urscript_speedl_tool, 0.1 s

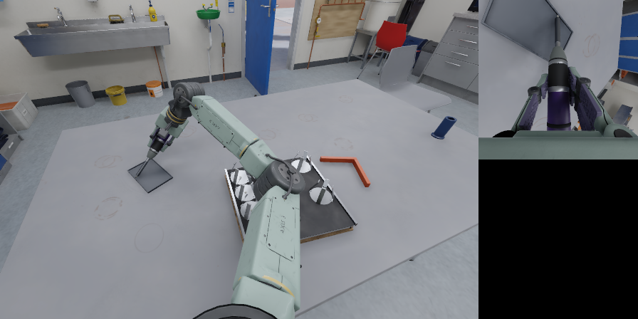R -290 464 599, -59 80 9, -79 -60 15, 32. Base. Camera 542, 0 67 74, 100 0 0

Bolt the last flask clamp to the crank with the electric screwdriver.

speedl(in_tool([-0.003, 0.003, -0.004, 0.00, 0.00, 0.00]), a=5)
rq_move(212)
set_base([0.000, 0.000, 0.00])
